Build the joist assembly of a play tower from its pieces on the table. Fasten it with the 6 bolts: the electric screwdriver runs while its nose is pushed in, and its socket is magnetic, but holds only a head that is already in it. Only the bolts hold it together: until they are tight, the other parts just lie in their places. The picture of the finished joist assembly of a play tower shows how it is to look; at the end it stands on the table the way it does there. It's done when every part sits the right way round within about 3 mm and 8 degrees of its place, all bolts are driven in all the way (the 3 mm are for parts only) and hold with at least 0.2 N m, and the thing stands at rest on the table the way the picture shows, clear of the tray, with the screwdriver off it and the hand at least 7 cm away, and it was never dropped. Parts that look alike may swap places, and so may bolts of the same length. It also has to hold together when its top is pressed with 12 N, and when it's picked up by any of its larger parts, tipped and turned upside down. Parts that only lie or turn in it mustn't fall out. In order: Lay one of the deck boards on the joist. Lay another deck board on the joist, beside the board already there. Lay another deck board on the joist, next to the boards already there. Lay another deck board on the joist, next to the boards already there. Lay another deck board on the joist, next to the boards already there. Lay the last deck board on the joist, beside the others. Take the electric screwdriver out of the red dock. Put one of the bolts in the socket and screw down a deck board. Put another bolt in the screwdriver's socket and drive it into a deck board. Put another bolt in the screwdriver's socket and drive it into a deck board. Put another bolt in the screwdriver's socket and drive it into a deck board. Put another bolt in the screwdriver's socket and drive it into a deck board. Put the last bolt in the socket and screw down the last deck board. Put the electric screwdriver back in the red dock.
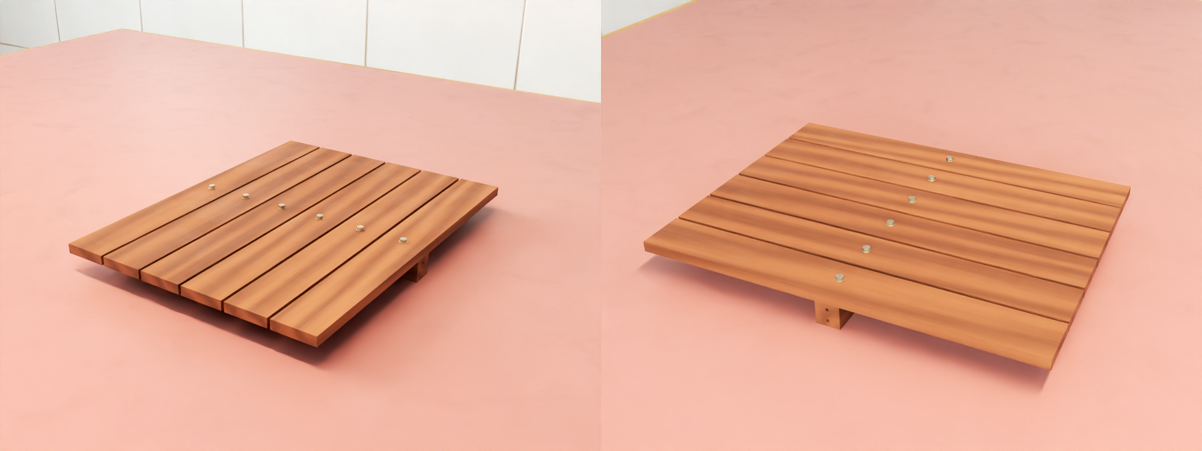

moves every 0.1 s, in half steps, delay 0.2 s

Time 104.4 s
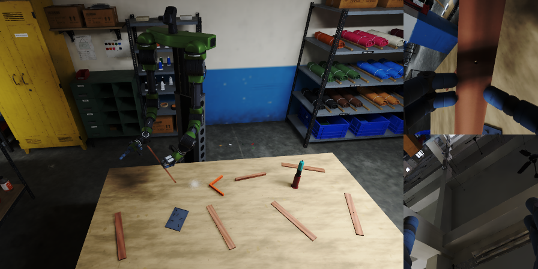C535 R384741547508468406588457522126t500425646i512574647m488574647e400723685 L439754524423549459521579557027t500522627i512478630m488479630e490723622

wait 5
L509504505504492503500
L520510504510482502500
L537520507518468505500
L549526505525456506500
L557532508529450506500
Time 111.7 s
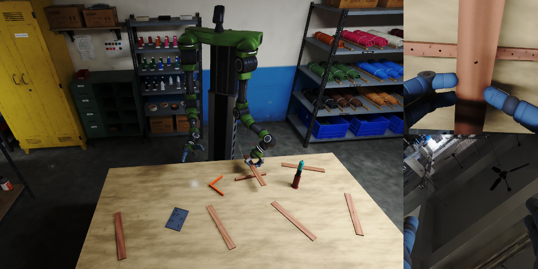C535 R485740541524468408583457536126t500425646i512574647m488574647e478723680 L590790563487599497404487477027t500522627i512478630m488479630e577724645

hold
hold
hold
hold
hold
hold
hold
hold
hold
hold
hold
hold
hold
hold
hold
hold
hold
hold
hold
hold
hold
hold
Lm500511496
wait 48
L499502503
L501516506499500498500
L502534508496500497500
L502550513
L502558513496498497500
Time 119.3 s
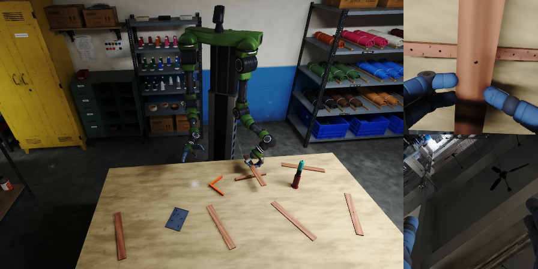C535 R485741541524468408583457536126t500425646i512574647m488574647e478723680 L591792563487599497404487477027t500522627i512478630m488479630e577724645

L501552511
L499540507
L499522503
hold
hold
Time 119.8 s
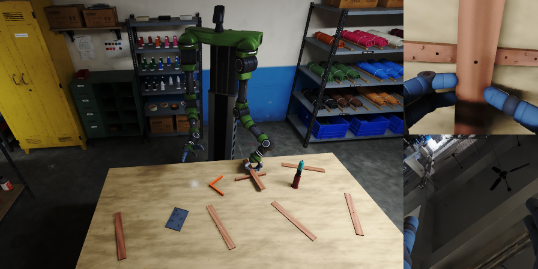C535 R485740541524468408583457536126t500425646i512574647m488574647e478723680 L591802565489599496404488476027t500522627i512478630m488479630e576724646

hold
hold
hold
L499498503
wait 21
L500502500
L500506500
L500508500
L498506501
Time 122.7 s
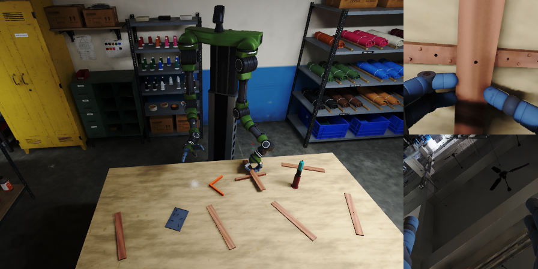C535 R485740541524468408583457536126t500425646i512574647m488574647e478723680 L591804565489599496404488476027t500522627i512478630m488479630e577724645

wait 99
Lm500511495
hold
hold
hold
hold
hold
hold
hold
hold
hold
hold
hold
hold
hold
hold
hold
hold
hold
hold
hold
hold
hold
hold
hold
hold
hold
hold
hold
hold
hold
hold
hold
L499500503t500486491m500510496
R494494505497502499500 L501500502t500493497i500505499m500505499
R487488511495504498500 Lt500501500i500500501m500500501
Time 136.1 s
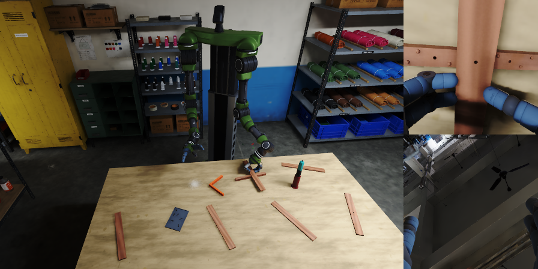C535 R485740541524468408583457536126t500425646i512574647m488574647e478723680 L591805565489599495404488476027t500522627i512478630m488479630e577724645

R475478517492508497500 Lt500502500i500498500m500498500
R466468523489510496500 Lt500502500
R457458527486512493500 L501494502
R450452530483516493500 L501484502i500499500m500499500
R445446533481518493500 L502468504
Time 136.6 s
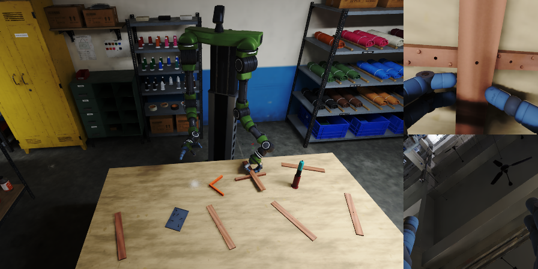C535 R480737543519463409584457535126t500425646i512574647m488574647e478723681 L591805565489599495404488476030t500524627i512477630m488477630e577724645

R443446538479518492500 L502450504t500500501i500498500m500498500
R441446539479518492500 L505424497t500501501
R440444537479518492500 L512400488500498500500t500503502i500498500m500497500
R439444536479520492500 L528390471500494500500
R444446536479520492500 L546394453500490500500t500503501i500498500m500498500
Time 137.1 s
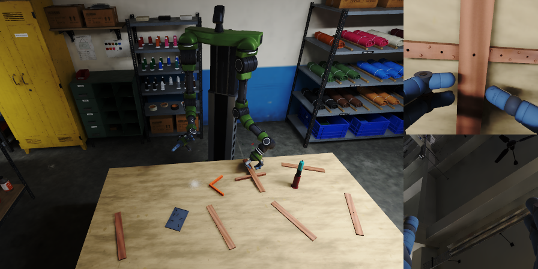C535 R467724551504449414586457529126t500425646i512574647m488574647e477724688 L592793564489599495404488476033t500525628i512475631m488475630e576724646

R445446537479518492500 L564402439503486501500
R445448537479518492500 L575408429503486501500t500502500i500498500m500499500
R441446539479518492500 L579412424502484499500m500499500
R441444539479520492500 L580414422500484500500t500502500i500498500m500498500
R440442537480520492500 L577418424500484500500i500499500
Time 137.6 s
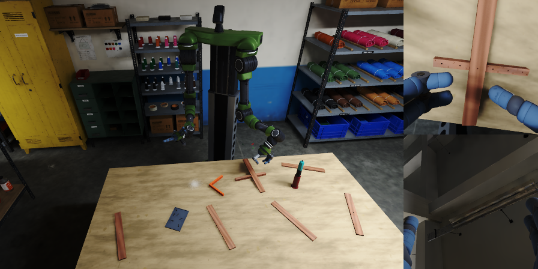C535 R454712559490437423587457524126t500425646i512574647m488574647e477724691 L605771551489599495406488467039t500529629i512472631m488473631e584723634

R441442535480518492500 L575422424500484500500i500498500m500498500
R441442535479518492500 L574426423502482499500t500501500i500499500
R441444535479518492500 L577426419500482500500t500502500i500498500m500498500
R441442535479518492500 L580430417500482500500i500499500m500499500
R441442535479518492500 L582432416499482498500i500499500m500499500
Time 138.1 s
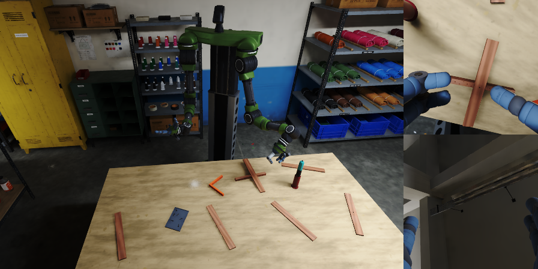C535 R442701566477428434587455519126t500425646i512574647m488574647e477724691 L620757535490599495411488457042t500530629i512471631m488471631e594719619

R439444536479520492500 L582438416499482498500i500499500m500499500
R439446534480520492500 L584440416499482498500
R439446534480520492500 L585446413499480498500
R440446533480518492500 L587450412501480497500
R447448532481516493500 L587458414501480497500
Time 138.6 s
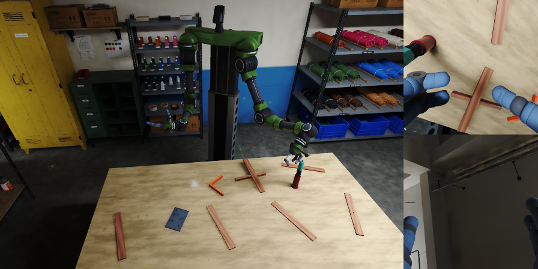C535 R429689573465421450587453514126t500425646i512574647m488574647e476724689 L638743516490599494417489445045t500532629i512469631m488469631e608707601

R454454529483514493500 L585466417499482498500
R463464524487512495500 L573476430499484498500
R472474520489510496500 L556486446499488498500
R482484513 L535492468
L515496486497496499500
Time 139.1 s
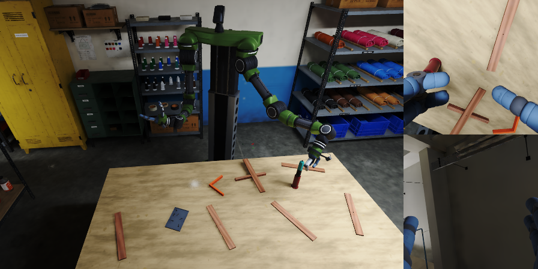C535 R419679578457417464586450510126t500425646i512574647m488574647e475724685 L656736498491599494426490434045t500532629i512469631m488469631e622686585

hold
hold
hold
hold
hold
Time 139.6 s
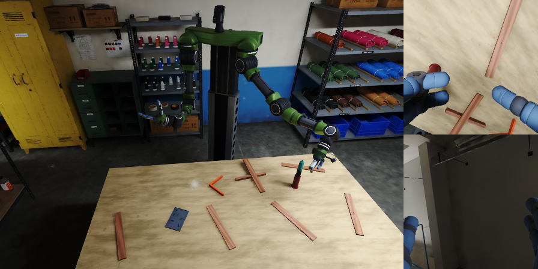C535 R417678579456417466586450509126t500425646i512574647m488574647e475724684 L659736495492599493427489432045t500532629i512469631m488469631e625678581

hold
B502497497
B508488489
L495496504 B516475477
B523463467
B528455460
B529454459
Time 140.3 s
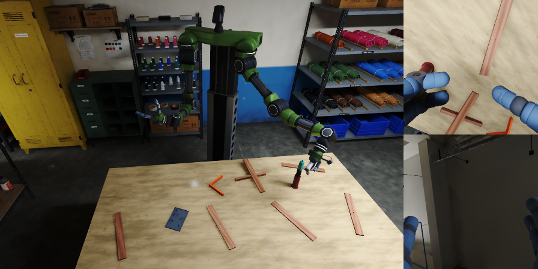C535 R410677583455417468587451507126t500425646i512574647m488574647e469723685 L649737490491599493425489435045t500532629i512469631m488469631e616678577

B525459463
B518469472
B510483485
B506492492
B511489487
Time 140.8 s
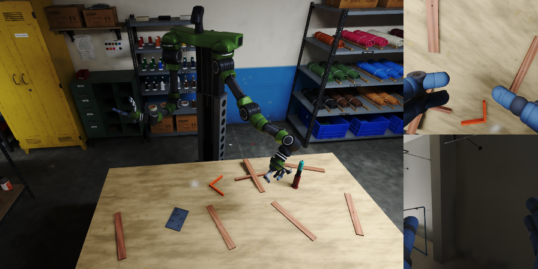C535 R367679598450417474586449495126t500425646i512574647m488574647e445724693 L592736475492600495417490445045t500532629i512469631m488469631e575678566

B522477475
B531466465
B536460460
B537460460
B532465465
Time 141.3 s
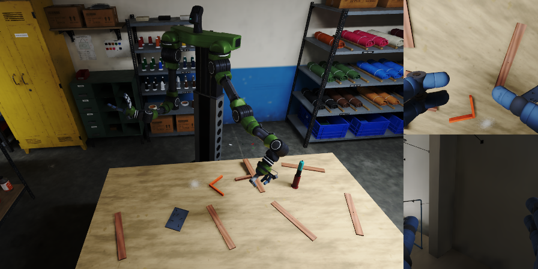C535 R355676607450416478586451489126t500425646i512574647m488574647e432723695 L570737468489599495414488451045t500532629i512469631m488469631e553678560

B522475475
B510488488
hold
hold
hold
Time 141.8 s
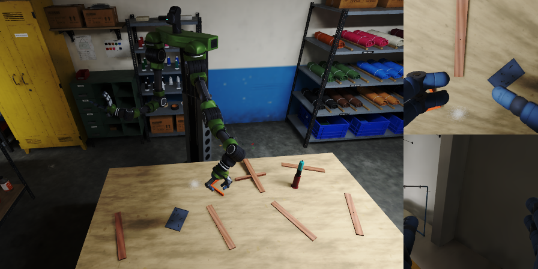C535 R321679623446417483584450480126t500425646i512574647m488574647e413724702 L520735461491600496408490461045t500532629i512469631m488469631e519678553

hold
R482506504499500498500
hold
hold
hold
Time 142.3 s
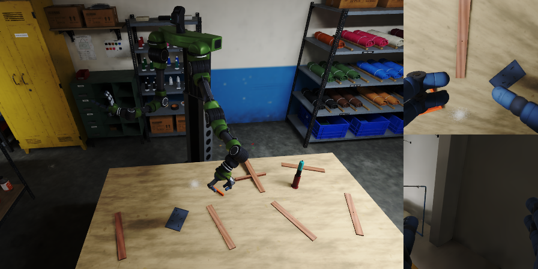C535 R323678622447417483584450480126t500425646i512574647m488574647e413723701 L522736460490599496409490461045t500532629i512469631m488469631e519678553

hold
hold
hold
hold
hold
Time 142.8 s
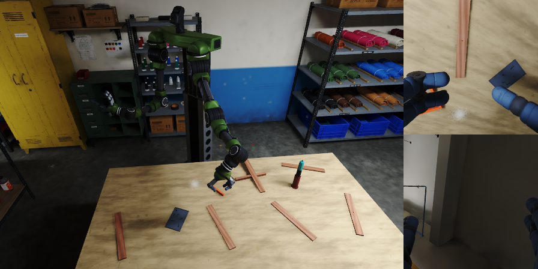C535 R324677622447417483584450480126t500425646i512574647m488574647e413724701 L523736460490599496409489461045t500532629i512469631m488469631e519678553

hold
hold
R504506503 L502504504
R502518504e499518498 L502516504e501514497
R499532503e499534498 L500530504e501530497
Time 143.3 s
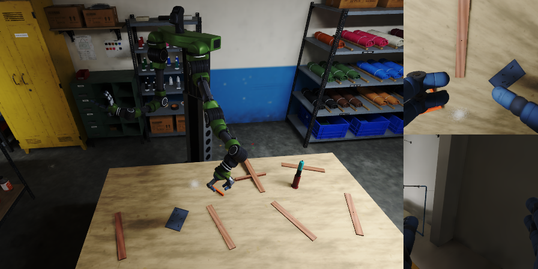C535 R323678622447417483584450480126t500425646i512574647m488574647e413724701 L522736460490599496409489461045t500532629i512469631m488469631e519678553

R499544503e498550496 L500542504e501546497
R499552503e498558496 L499552503e501554497
R500564504e499568498 L499562503e501564497
R500574504e499578498 L499572503e501574497
R500582504e499588498 L500578504e501584497
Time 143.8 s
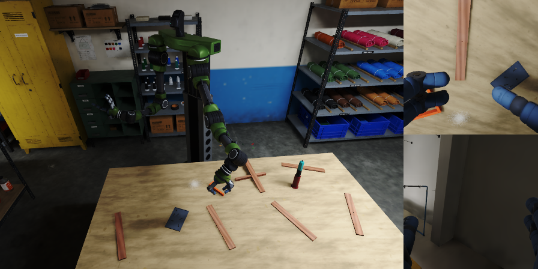C535 R323685622447417483584450480126t500425646i512574647m488574647e413730701 L523743461490599496409489461045t500532629i512469631m488469631e519685553

R500586504e498600496 L500584504e500592496
R500588504e498612496 L501586502e501600493
R499590503e497622495 L501588502e502608490
R499586503e497632495 L500586500e504614489
R501582502e497640495 L502582499e505618487
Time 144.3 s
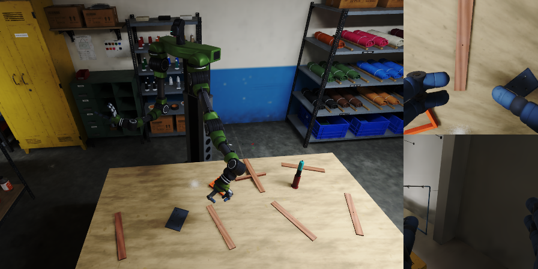C535 R323705622447417483584450480126t500425646i512574647m488574647e413746702 L522763461491599494409489460045t500532629i512469631m488469631e519702554

R501576502e497644495 L501576497e506618484
R501570502e497644495 L503568496e505616482
R500558504e497642495 L503558496e507610481
R500546504e497634495 L503544496e506602480
R499534503e497622495 L503532496e506588480
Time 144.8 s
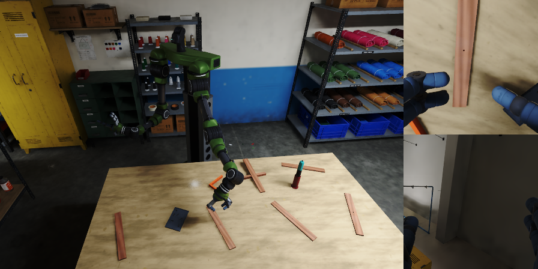C535 R323721622447417483584450480126t500425646i512574647m488574647e413755702 L522779461491599493409489460045t500532629i512469631m488469631e519714555

R499520503e497604495 L503518496e506572480
Re497584495 Le505554482
Re497564495 Le504538485
hold
hold
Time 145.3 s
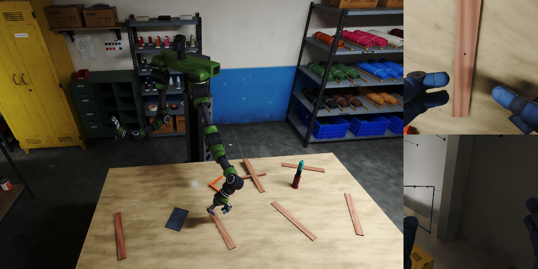C535 R323728622447417483584450480126t500425646i512574647m488574647e413768701 L523786461491599494409489460045t500532629i512469631m488469631e519725554

L499496503
hold
hold
hold
R501502502e499508498 L499500503e499506498
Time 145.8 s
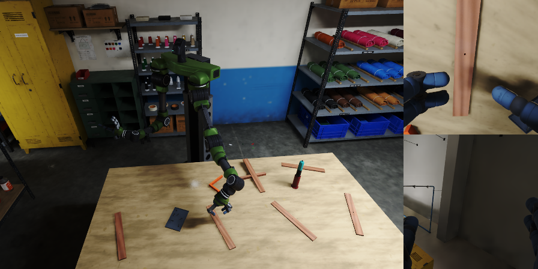C535 R323728622447417483584450480126t500425646i512574647m488574647e413773701 L523786461490599496409489461045t500532629i512469631m488469631e519727553

R501512502e499518498 L499510503e499516498
R502528504e499534498 L499526503e499530498
R500542504e499546498 L499540503e501542497
R499550503e499552498 L501548502e501548497
R499544503e499546498 L501542502e501544497
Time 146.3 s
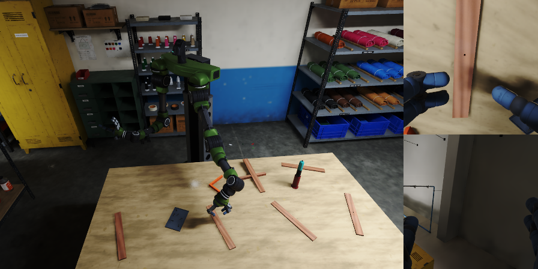C535 R324731622447417483584450480126t500425646i512574647m488574647e413777701 L522789461490599496409489461045t500532629i512469631m488469631e519732553

R499528503 L502526504
L500510504
hold
hold
hold
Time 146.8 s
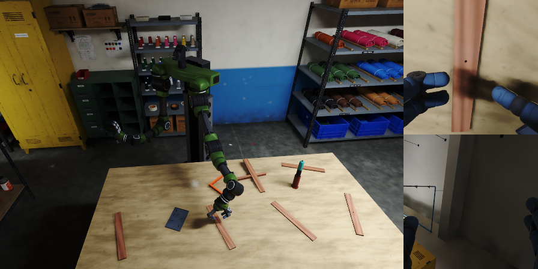C535 R323738622447417483584450480126t500425646i512574647m488574647e413783701 L523796460490599496409489461045t500532629i512469631m488469631e519738553

hold
hold
hold
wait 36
L499508507
L498526514
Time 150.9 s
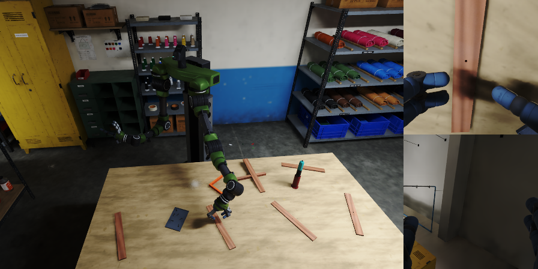C535 R323738622447417483584450480126t500425646i512574647m488574647e413783701 L523796461490599496409489461045t500532629i512469631m488469631e519738553

L499548521
L498562523
L499560521
L497546512
L499530507
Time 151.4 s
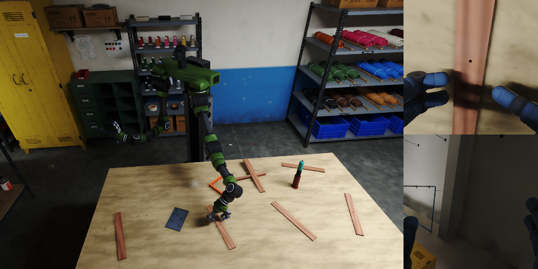C535 R323738622447417483584450480126t500425646i512574647m488574647e413783701 L522806464490599496409489461045t500532629i512469631m488469631e519742555

L499518503
L499512503
hold
Lt500495500i500504501m500504501
hold
